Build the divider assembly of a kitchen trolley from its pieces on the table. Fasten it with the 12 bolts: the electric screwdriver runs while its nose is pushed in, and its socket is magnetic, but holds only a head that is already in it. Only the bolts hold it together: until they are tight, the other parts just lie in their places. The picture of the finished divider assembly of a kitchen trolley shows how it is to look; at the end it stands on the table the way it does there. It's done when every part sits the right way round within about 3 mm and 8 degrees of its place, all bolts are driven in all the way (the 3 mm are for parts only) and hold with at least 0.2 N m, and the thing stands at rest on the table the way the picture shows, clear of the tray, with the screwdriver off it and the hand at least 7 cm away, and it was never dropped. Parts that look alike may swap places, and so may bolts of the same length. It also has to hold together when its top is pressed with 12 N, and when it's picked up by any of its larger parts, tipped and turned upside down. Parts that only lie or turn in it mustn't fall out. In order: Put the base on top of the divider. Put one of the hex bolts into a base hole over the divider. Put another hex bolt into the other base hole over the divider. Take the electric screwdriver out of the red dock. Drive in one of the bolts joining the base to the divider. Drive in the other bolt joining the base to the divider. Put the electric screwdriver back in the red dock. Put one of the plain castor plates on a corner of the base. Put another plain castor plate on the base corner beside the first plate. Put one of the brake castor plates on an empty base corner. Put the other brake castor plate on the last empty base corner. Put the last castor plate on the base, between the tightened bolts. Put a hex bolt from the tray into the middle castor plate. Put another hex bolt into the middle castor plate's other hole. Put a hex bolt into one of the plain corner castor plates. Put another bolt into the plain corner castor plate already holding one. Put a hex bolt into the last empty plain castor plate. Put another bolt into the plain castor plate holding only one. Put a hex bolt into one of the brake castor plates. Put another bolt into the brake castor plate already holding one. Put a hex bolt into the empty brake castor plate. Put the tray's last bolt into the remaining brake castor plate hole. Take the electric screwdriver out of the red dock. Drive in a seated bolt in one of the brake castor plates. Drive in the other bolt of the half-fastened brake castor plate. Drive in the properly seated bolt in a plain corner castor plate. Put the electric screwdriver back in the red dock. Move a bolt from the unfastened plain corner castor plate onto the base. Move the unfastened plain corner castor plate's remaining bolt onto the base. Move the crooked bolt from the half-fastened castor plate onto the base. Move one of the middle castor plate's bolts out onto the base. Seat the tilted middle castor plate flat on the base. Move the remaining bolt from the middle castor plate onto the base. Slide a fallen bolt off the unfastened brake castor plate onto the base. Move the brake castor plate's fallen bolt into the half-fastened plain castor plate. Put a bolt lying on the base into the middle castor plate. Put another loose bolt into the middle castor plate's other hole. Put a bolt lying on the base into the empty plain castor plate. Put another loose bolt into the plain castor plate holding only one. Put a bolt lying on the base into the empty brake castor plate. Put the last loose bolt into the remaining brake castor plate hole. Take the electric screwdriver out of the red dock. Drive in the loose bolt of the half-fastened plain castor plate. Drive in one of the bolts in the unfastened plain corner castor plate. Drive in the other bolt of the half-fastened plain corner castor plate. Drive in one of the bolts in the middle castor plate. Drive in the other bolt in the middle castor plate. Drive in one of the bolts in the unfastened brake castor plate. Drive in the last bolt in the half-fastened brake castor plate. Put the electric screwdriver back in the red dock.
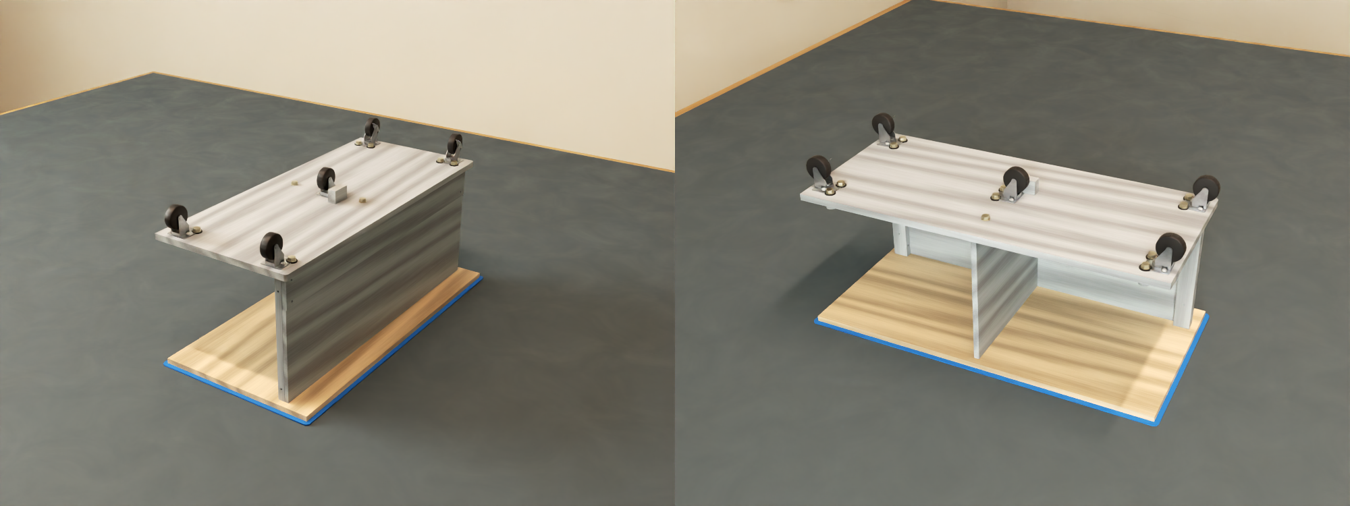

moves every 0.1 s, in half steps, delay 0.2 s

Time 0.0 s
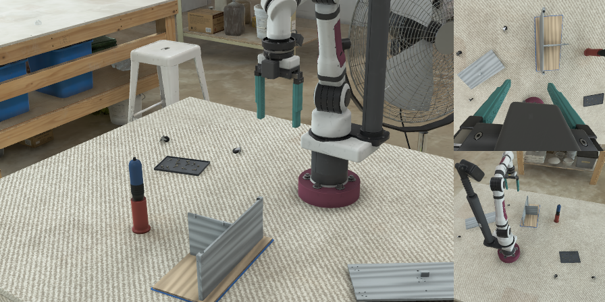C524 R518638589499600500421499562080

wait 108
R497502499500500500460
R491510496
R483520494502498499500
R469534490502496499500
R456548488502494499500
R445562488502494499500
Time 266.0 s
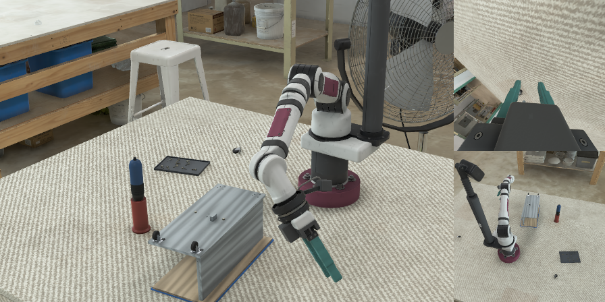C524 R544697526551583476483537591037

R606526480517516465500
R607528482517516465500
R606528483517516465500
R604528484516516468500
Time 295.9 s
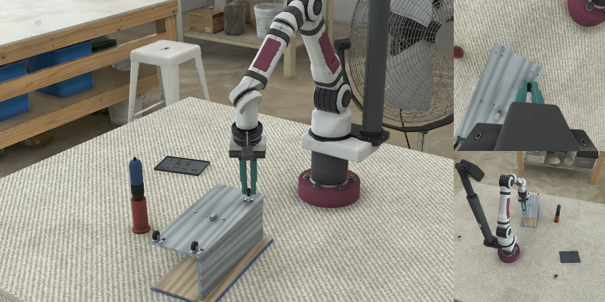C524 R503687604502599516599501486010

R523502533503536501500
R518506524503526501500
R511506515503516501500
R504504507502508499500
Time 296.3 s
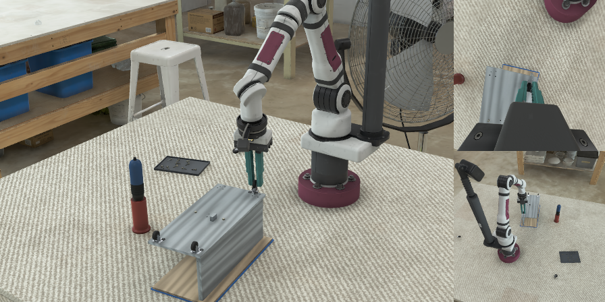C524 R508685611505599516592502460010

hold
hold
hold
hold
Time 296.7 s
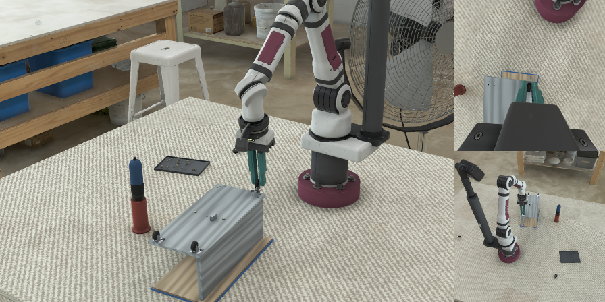C524 R509686614506598517588502453010

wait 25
R500504500
R500508500
R497510499
R497508499
R500504500
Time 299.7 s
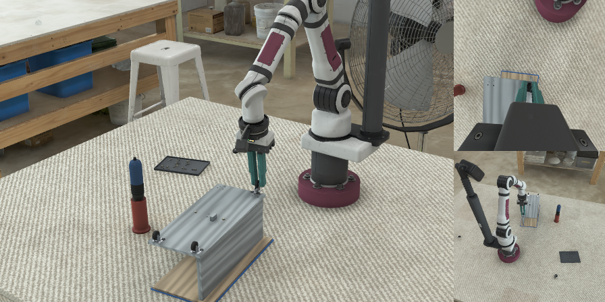C524 R509687613506598517588502453010

hold
hold
hold
hold
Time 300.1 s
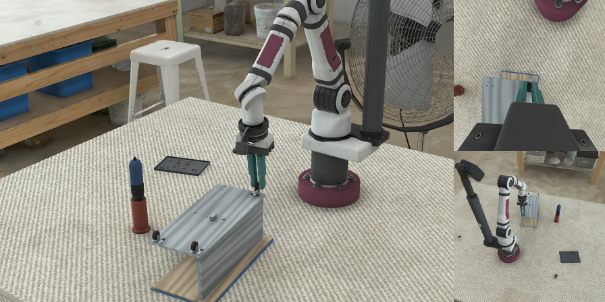C524 R509688613506598517588502453010

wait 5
R500502500
R500504500
R500506500
hold
R500504500
hold
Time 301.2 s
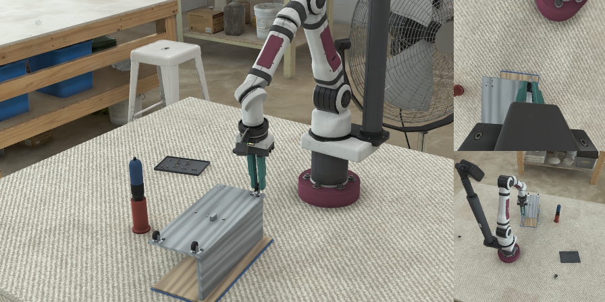C524 R509689613506598517588502453010

hold
hold
hold
hold
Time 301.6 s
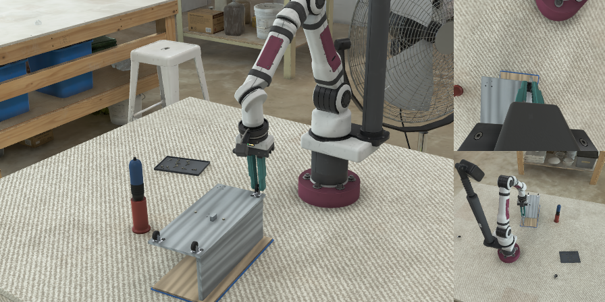C524 R509689613507598517588502453010

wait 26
R500500500500500500515
R500500500500500500507
hold
hold
hold
hold
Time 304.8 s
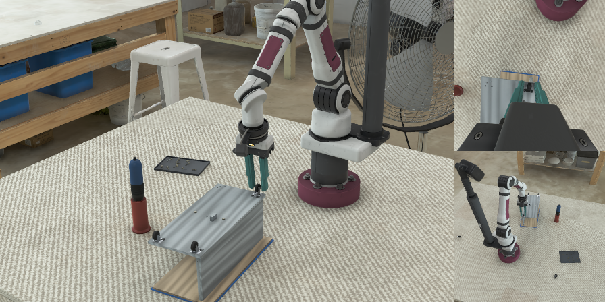C524 R509689613507598517588502453017

R500498500
R500492500
R500484500500500500510
R500472500
R500468500
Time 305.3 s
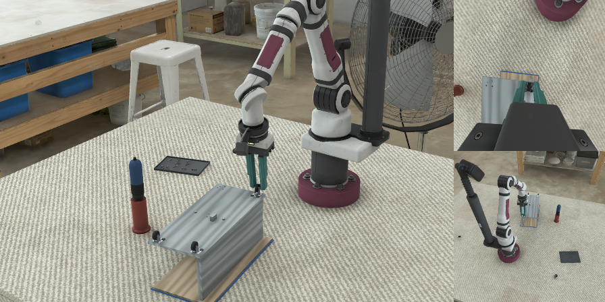C524 R509688613507598517588502453017

R500472500
R500482500
R500492500
hold
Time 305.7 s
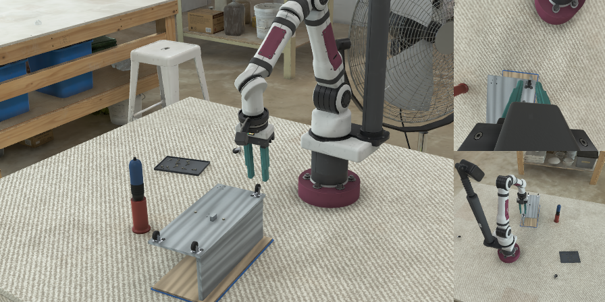C524 R509682613506598516588502453027

hold
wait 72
R500498500500500500511
R496496505499498498500
R491494512499494494500
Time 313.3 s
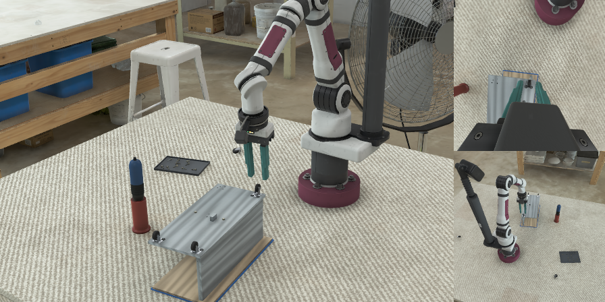C524 R509682613507598517588502453027

R485492522496488489500
R479488535493482483500
R472486548491476480500
R469486555489472476500
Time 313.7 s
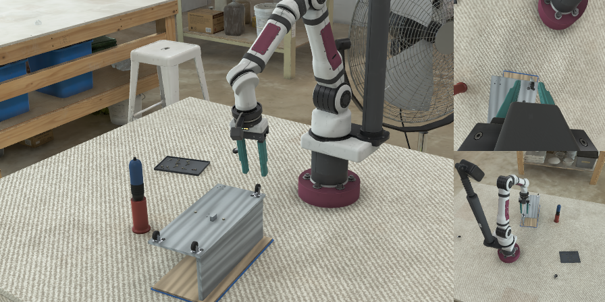C524 R506680617512598515591495459038

R469490562485470474500
R470498568484468472500
R469506574482466473500
R468514581481466472500
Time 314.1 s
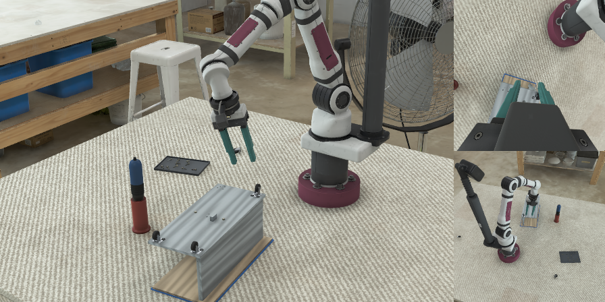C524 R500678629527596509595475479038

R469520587480466473500
R473526589478466474500
R474530591476466475500
R478532594473466474500
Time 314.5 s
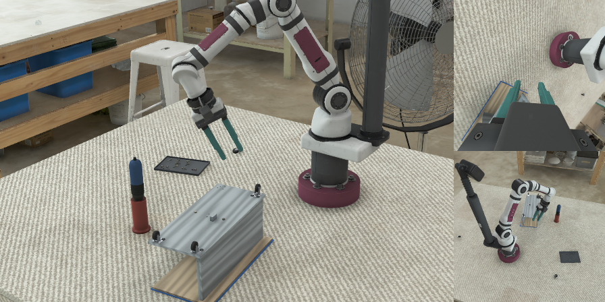C524 R493681646545589503589455508038

R482532596471466478500
R483534598470466480500
R487532598468468481500
R492530599467468482500
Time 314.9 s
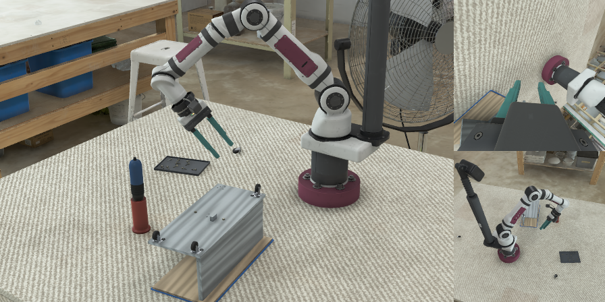C524 R488687666561579498574445538038

R498530600468466484500
R503532602468468484500
R508532602469468486500
R511532602468470488500
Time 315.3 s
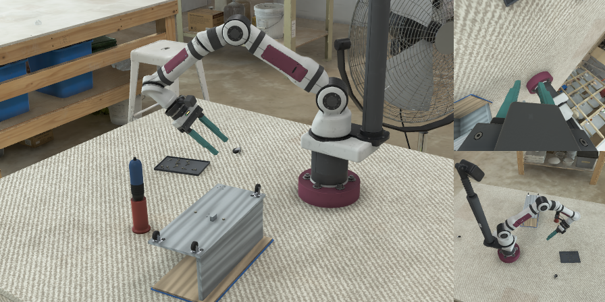C524 R486693686572569494555449567038

R514532600468470488500
R517532601470470487500
R520532599471470489500
R523532600472470491500
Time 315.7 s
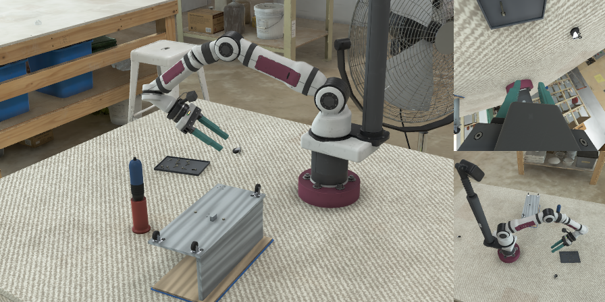C524 R488700708579560493534464587038

R526532601471470494500
R526532598471472494500
R526528589474474494500
R523522577478478494500
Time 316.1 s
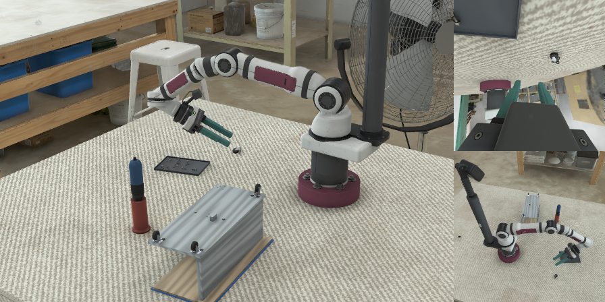C524 R493707728584554497514484598038

R517514557486484496500
R511510535492488498500
R506506518
hold
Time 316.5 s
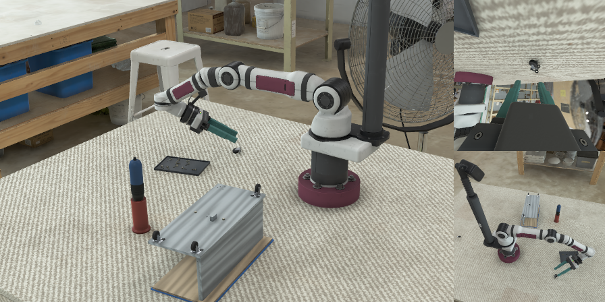C524 R497711742586551499502498600038

R499500503500498500500
R498500501
R498500501500500500500
hold
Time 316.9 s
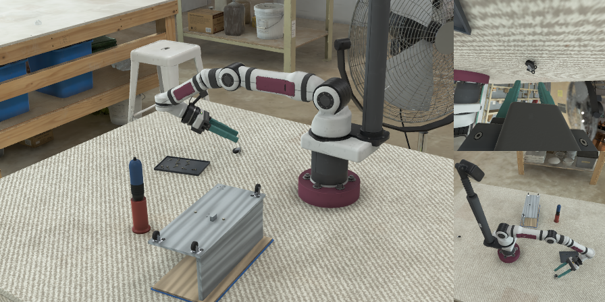C524 R498711744587550501499500600038

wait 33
R500502500
R499508498500500500491
R501516497
R501524497
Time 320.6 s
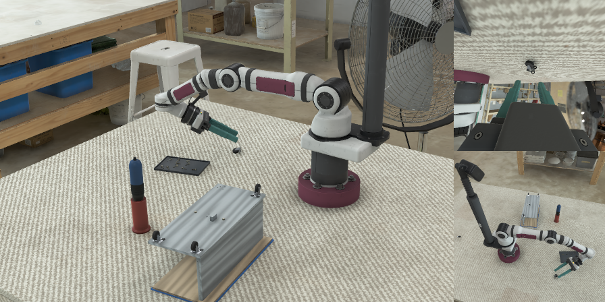C524 R498711744587550501499500600038

R501530497
R501534497
R500530500
R500524500
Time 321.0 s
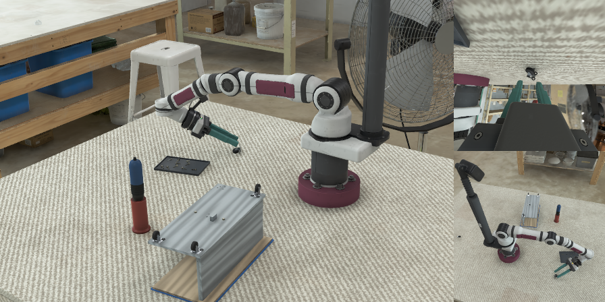C524 R498716743587550501499500600029

R500516500
R500510500
R498504501
hold
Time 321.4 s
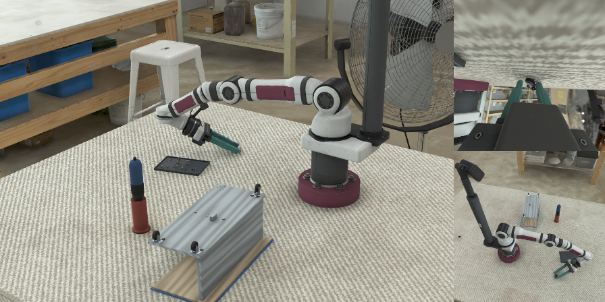C524 R498721743587550501499500600029

hold
R500502500500500500472
hold
R500500500
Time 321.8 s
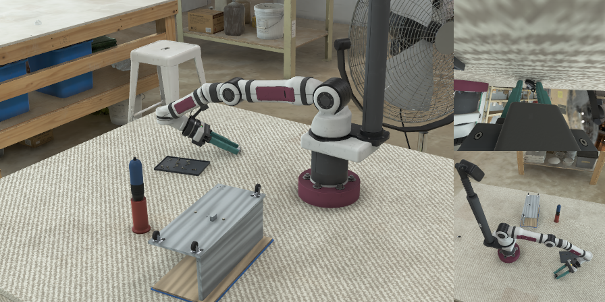C524 R498722743587550501499499600029

hold
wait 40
R500498500
R500492500
R495484496503502501500
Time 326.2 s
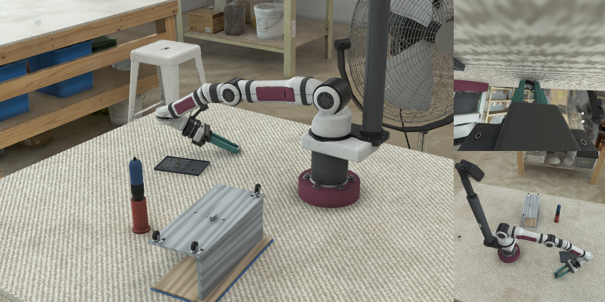C524 R498722743587550501499499600019

R489476488510506501500
R481468474518512503500
R468462456528520505500
R458458439538526506500
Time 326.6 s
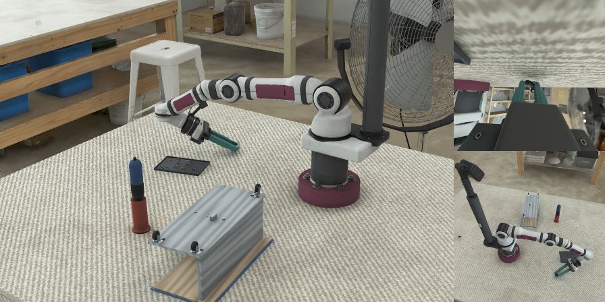C524 R497719742586551501501496600019

R453460426546532508500
R452460417549536509500
R452460412549540509500
R453462411549540509500
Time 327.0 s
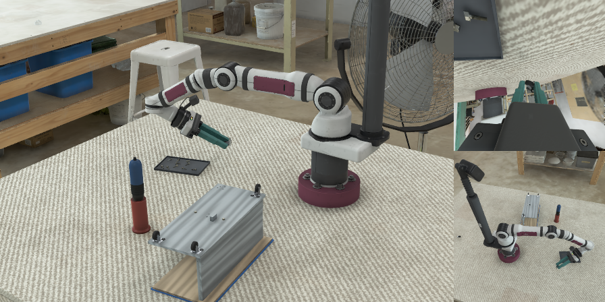C524 R488711730583555501519471594019

R457462409549540509500
R460462407547540510500
R465462407547542510500
R468464405546542508500
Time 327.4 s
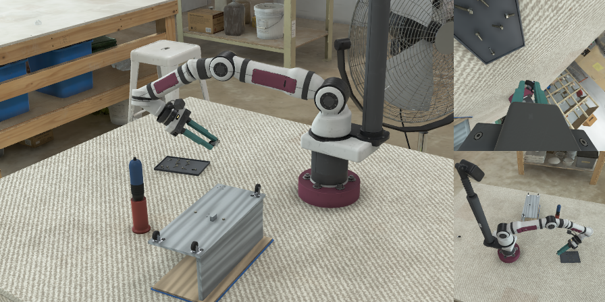C524 R479702712579562500545443568019

R474466402546544508500
R478468402546544508500
R481470403546544508500
R484472401543544507500
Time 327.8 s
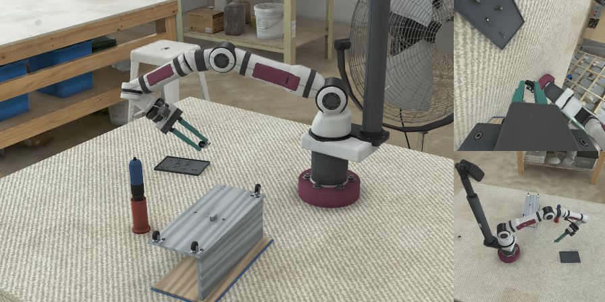C524 R473695692574567500564429529019

R489472400543546507500
R492472398542546508500
R494474397542546508500
R498476397539548508500
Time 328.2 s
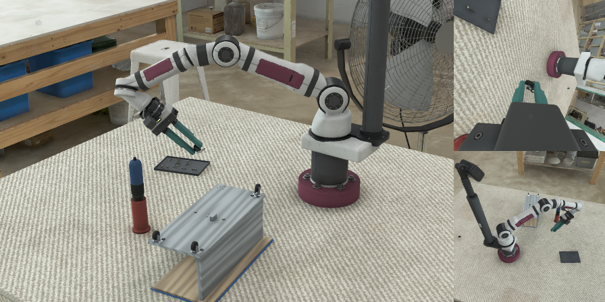C524 R470688671569572501571432484019

R506478398538548506500
R511480399538548506500
R513484402537548504500
R517490405536550502500
